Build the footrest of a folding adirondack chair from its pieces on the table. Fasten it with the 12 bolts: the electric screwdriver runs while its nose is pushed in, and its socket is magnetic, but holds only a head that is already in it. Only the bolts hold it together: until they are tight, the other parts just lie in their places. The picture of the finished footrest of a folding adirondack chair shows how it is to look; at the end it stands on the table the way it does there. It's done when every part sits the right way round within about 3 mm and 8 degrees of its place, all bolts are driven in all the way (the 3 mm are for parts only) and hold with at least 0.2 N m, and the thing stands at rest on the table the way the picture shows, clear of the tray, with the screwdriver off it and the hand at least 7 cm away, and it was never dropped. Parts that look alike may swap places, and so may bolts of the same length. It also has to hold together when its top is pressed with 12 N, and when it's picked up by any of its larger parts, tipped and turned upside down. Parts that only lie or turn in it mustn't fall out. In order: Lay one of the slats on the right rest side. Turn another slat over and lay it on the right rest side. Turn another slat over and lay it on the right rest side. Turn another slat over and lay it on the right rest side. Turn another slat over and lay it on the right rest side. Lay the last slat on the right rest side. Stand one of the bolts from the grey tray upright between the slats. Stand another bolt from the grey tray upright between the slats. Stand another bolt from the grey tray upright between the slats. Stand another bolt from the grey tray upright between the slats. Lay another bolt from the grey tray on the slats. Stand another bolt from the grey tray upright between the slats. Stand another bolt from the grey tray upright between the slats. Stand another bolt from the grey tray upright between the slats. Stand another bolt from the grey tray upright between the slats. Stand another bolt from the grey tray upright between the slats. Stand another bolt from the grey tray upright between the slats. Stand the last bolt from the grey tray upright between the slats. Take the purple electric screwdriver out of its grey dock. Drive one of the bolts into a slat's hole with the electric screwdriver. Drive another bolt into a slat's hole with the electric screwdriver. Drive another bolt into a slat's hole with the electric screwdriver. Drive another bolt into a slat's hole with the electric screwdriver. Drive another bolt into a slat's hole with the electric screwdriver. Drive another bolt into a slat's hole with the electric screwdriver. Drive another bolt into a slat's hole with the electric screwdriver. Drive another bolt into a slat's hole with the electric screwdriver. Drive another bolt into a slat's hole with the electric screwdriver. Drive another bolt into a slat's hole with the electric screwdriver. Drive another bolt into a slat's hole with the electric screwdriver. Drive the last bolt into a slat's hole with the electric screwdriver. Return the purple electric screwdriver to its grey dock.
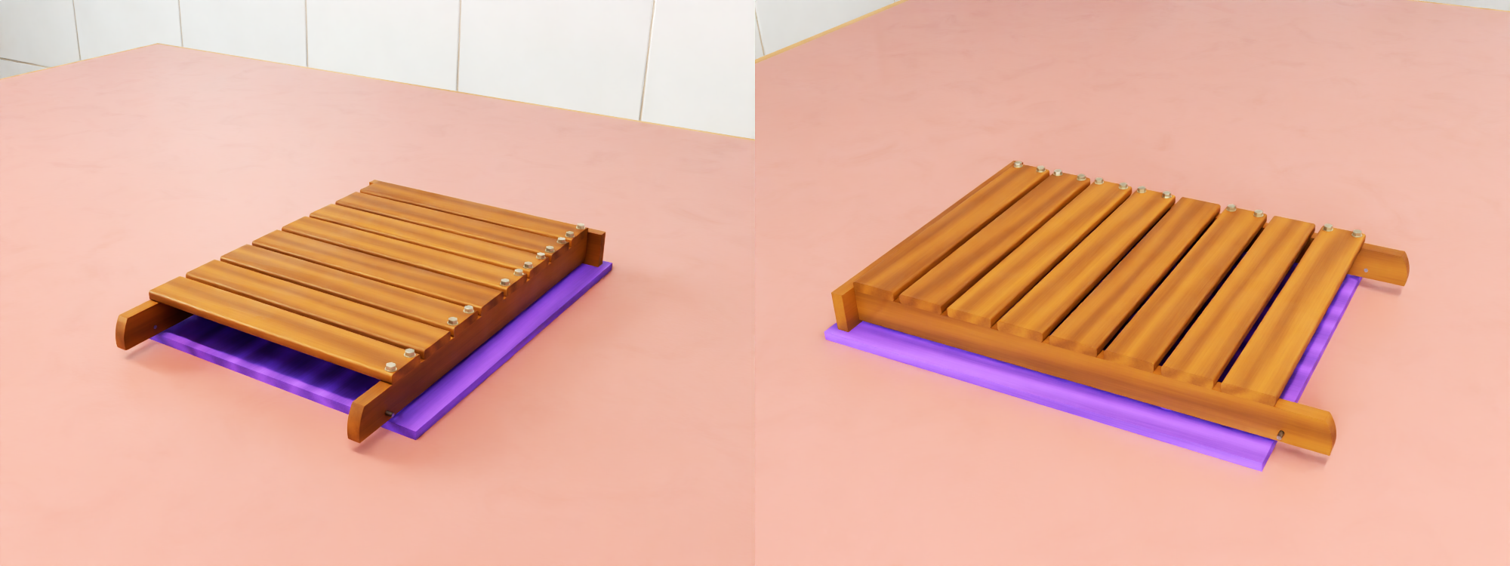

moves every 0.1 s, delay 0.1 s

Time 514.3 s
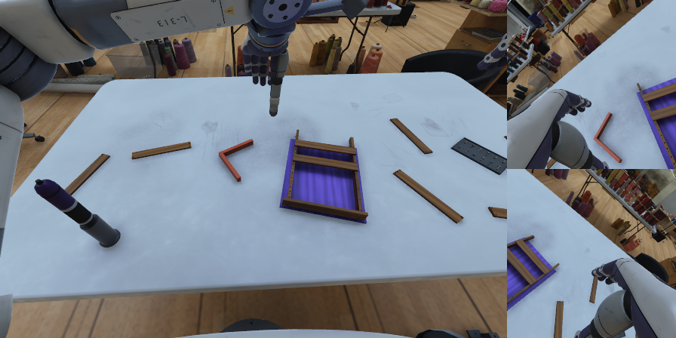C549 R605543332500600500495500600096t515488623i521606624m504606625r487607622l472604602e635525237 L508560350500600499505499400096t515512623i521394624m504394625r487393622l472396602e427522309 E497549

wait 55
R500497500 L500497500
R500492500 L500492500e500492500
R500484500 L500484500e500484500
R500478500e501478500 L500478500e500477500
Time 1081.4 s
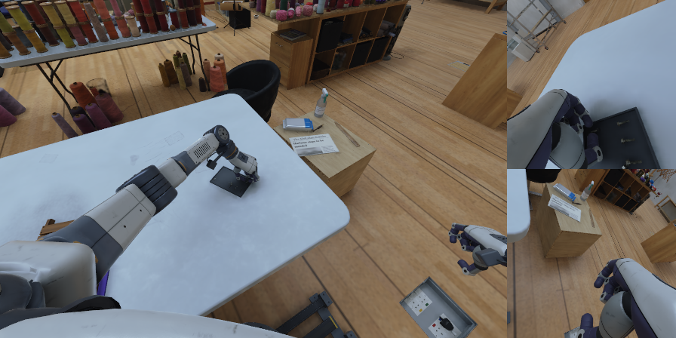C549 R628640297500600500521500598027t516518607i516576607m506544575r490540566l479539559e619601191 L493671378504600499403504526001t517465606i518441608m506457574r490460566l479461559e440601316 E512549

L491502502t501497498i501503498m500500497r500500497l500500498
L493501502t501495497i501504497l500500497
L495501501t500501501i500499501m500500499r500500499l500500499
L498502501m500500502r500500502l500500502
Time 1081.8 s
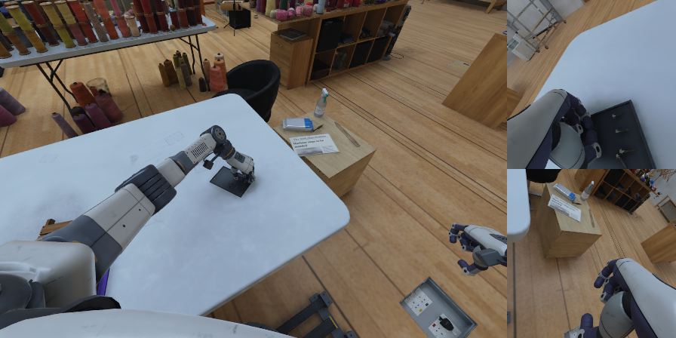C549 R628640297500600500521500598027t516518607i516576607m506544575r490540566l479539559e619601191 L490672378504600499403504526000t518461604i519444606m506457572r490460563l479461557e439601316 E512549

L499503500t499502502i499499502m500500503r500500503
Lt500499500i500500501m500500501r500500501
Lt500496498i500503500m500500498r500500498l500499498
L499504500t501495497i501504499m500500497r500500497l501500497
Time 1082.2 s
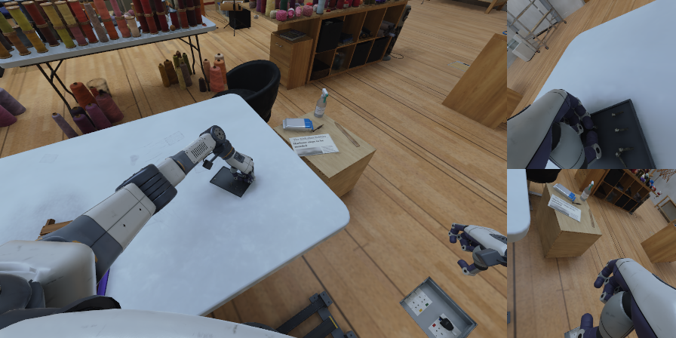C549 R628640297500600500521500598027t516518607i516576607m506544575r490540566l479539559e619601191 L489672379504600499403504526000t517462606i519444606m506457574r490460565l479461559e440601317 E512549

Lt501495498m500500497r500500497l501500497
L500503499i500503500m500500497r500500497l501500498
Lm500500497r500500497l500500498
Lt500497499m500500497r500500497l500500498
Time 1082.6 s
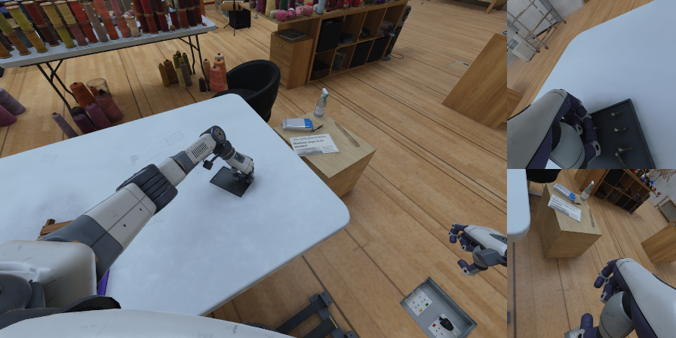C549 R628640297500600500521500598027t516518607i516576607m506544575r490540566l479539559e619601191 L490673379504600499403504526000t518459604i519448605m506457569r490460562l479461556e440601317 E512549

Lt500496499i500502500m500500497r500499497l500500498
Lm500500497r500499497l500499498
Li500503500m500500497l500499498
Lr500499498
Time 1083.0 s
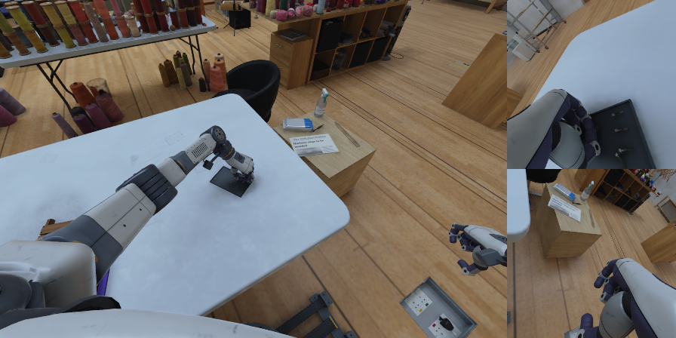C549 R628640297500600500521500598027t516518607i516576607m506544575r490540566l479539559e619601191 L490672379504600499403504526000t518459605i519448605m506457565r490459558l479460553e440601317 E512549

Lm500499498l500499499
L499502500t501496498r500499499l500499499
L498499500m500499499r500499499
L499496500m500499499l500499499
L499493500t501495498i501504499r500499499
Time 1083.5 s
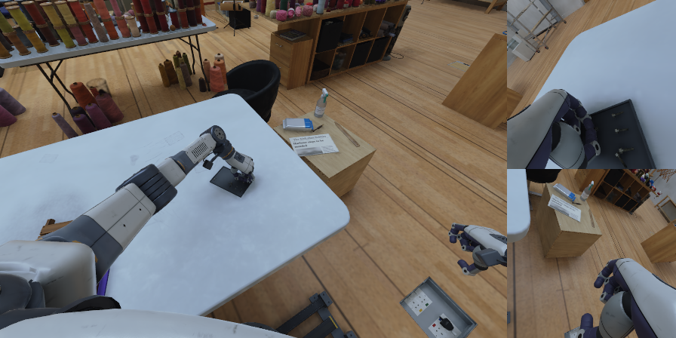C549 R628640297500600500521500598027t516518607i516576607m506544575r490540566l479539559e619601191 L489672379504600499403504526000t518459605i519448606m506456563r490458557l478459551e439601317 E512549

L501491500
L500493500
L500496500
L500498500t500494497i500504498
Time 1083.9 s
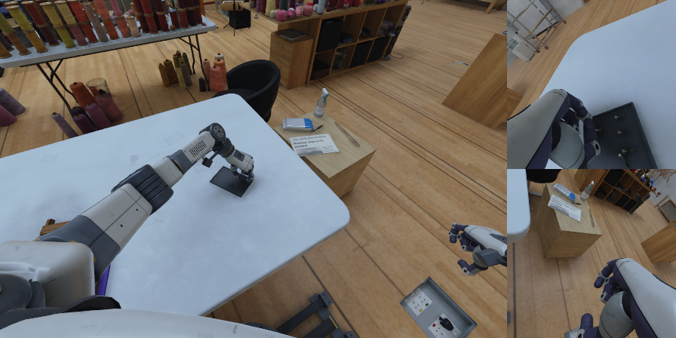C549 R628640297500600500521500598027t516518607i516576607m506544575r490540566l479539559e619601191 L489669378504600499403504526000t518459606i520448607m506455562r490457556l478458551e437601316 E512549

hold
hold
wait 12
L500498500t501495497m500500501r499500501l500500501
L500492500t501500499i500499499m500502503r500501502
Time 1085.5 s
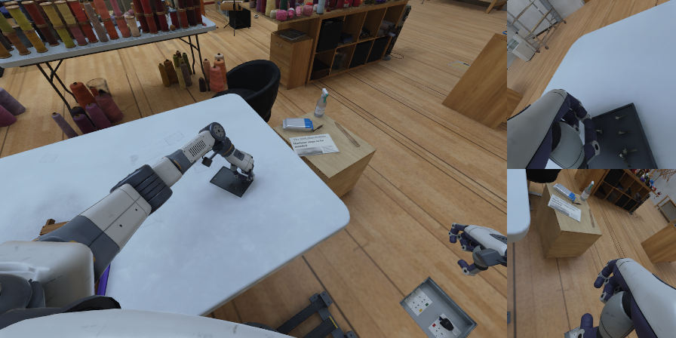C549 R628640297500600500521500598027t516518607i516576607m506544575r490540566l479539559e619601191 L489669378504600499403504526000t517458606i519448607m506455562r490457556l478458551e437601316 E512549

L499489500500496500500t500507500i499493500m500500506r500502506l501501504
L498491500500490500500t500509502i499491501m500501510r500503507l501504506
L496496498500483500500t500508501r500501507l501502507e472508489
L495498497500479500500l500501504
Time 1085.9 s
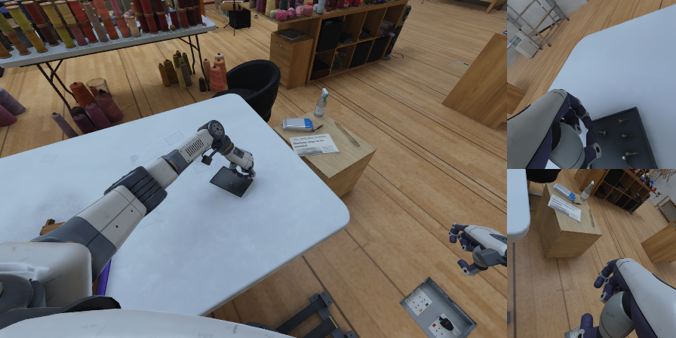C549 R628640297500600500521500598027t516518607i516576607m506544575r490540566l479539559e619601191 L489665378504600499402504517002t517465607i518440607m506457571r490460562l479461556e430603314 E512549

L494499496500477500500m500500502r500500502l500500502
L495499496500476500500r500500501l500500501
L495499497500475500500r500500501
L496499497499475500500
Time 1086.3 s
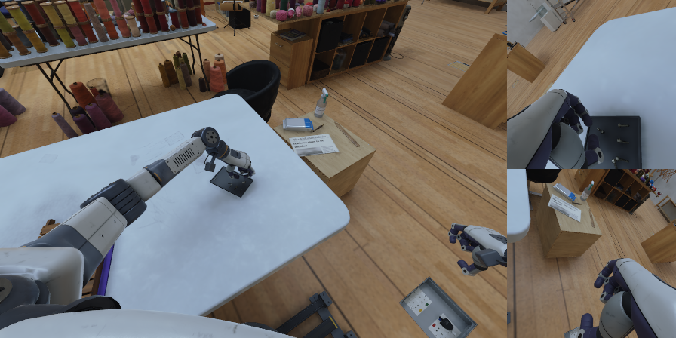C549 R628641297500600500521500598027t516518607i516576607m506544575r490540566l479539559e619601191 L487665377503600500401503486005t518468606i518439608m506457574r490460566l479461559e419607307 E512549

L495499497499476501500
L495499497500476501500
L495499497500476501500
L496499496500475500500
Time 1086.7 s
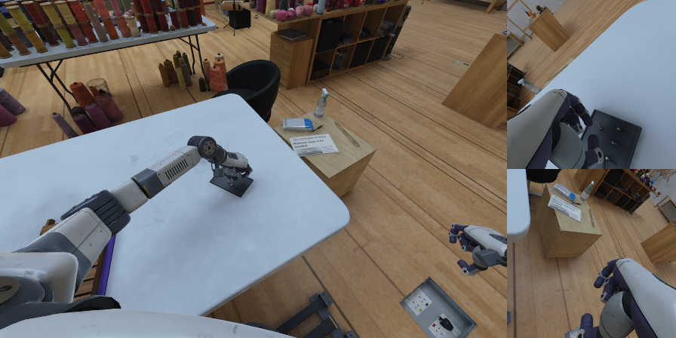C549 R628641297500600500521500598027t516518607i516576607m506544575r490540566l479539559e619601191 L485665376502600500409501458005t518468606i518439608m506457574r490460566l479461559e413608303 E512549

L495499497500475500500
L495500497500475500500
L494499498499476500500
L494499498499476500500
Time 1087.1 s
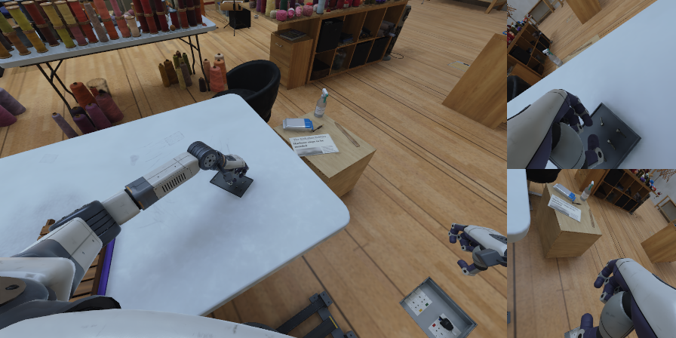C549 R628641297500600500521500598027t516518607i516576607m506544575r490540566l479539559e619601191 L483665375501600500428501430005t518468606i518439608m506457574r490460566l479461559e409611298 E512549

L495499497500476501500
L496499497500475501500
L496499497500475501500
L495499498500475500500
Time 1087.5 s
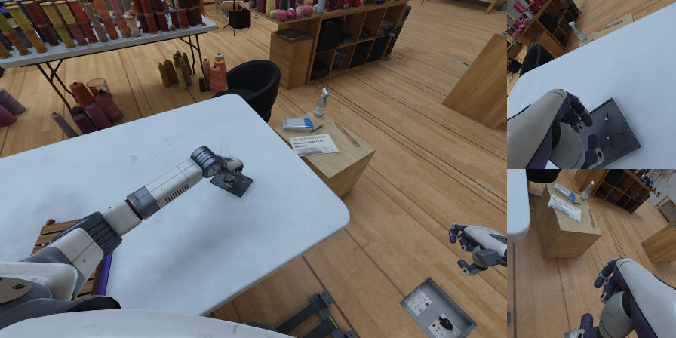C549 R628641297500600500521500598027t516518607i516576607m506544575r490540566l479539559e619601191 L481664374501600500459500409005t518468606i518439608m506457574r490460566l479461559e412617293 E512549

L495500497500476500500
L495499498500476501500
L496499497499476501500
L496498497500476500500
